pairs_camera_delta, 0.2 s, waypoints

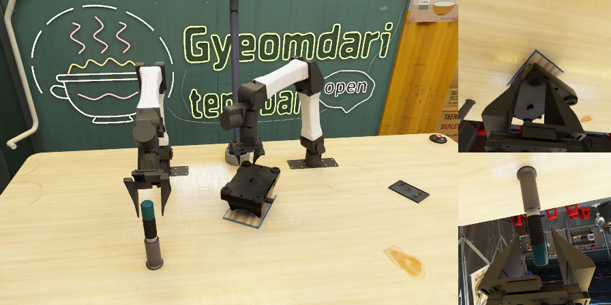R -209 159 961, 9 91 -41, 99 -5 10, 60. L 60 31 1249, 0 94 35, 100 -2 5, 48. Camera 761, 1 -87 -49

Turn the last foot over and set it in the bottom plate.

R: position x=+0 y=+1 z=-2 rotation rx=-0.3 ry=+0.0 rz=+0.0 grip=-1 | L: position x=+0 y=+0 z=+0
